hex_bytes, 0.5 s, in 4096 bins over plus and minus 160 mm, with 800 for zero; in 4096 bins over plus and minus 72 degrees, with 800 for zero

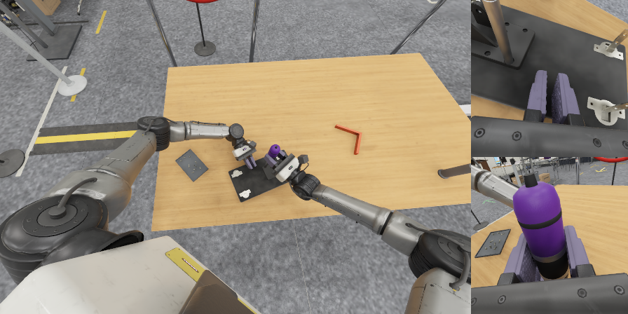R 141 569 236, -67 0 74, 74 0 67, 36. L 77 708 238, 48 45 -75, -84 1 -54, 11. Base. Head 34 68. Camera 1503, 0 93 37, 100 0 0

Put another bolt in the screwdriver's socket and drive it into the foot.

8D47F97FE800800800FEF800800800800800800E17800800800800800
